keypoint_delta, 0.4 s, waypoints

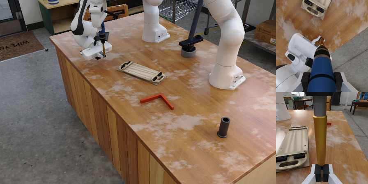R -231 821 1463, 68 14 -72, -73 0 -68, 1. L -225 626 1458, 1 100 -1, -15 -1 -99, 37. Camera 917, -1 60 80, 100 2 0

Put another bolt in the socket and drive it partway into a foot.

R500499500497500497503500503 L500501501497500538502500459
